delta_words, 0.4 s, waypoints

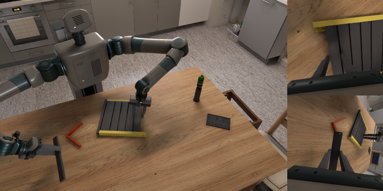R -489 1007 589, 56 76 34, 73 -64 22, 34. L -55 1077 890, -13 99 1, -99 -14 6, 51. Base. Camera 1114, -1 71 71, 100 2 0

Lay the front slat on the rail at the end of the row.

R right 107 up 33 away 42 tipaway 5 ccw 8 tipright 24 close 34 L right 11 up 66 near 25 tipnear 8 ccw 2 tipleft 12 open 9 B500500500
